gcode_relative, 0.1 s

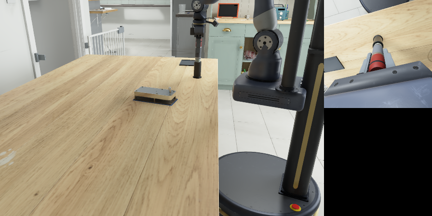R 408 -31 151, 0 0 -100, -37 93 0, 31. Base. Camera -123 1369 429, 44 -82 -38, -88 -47 0

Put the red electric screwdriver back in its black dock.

G91 G1 X0.0 Y0.0 Z0.0 A0.0 B0.0 C0.0 S50.2
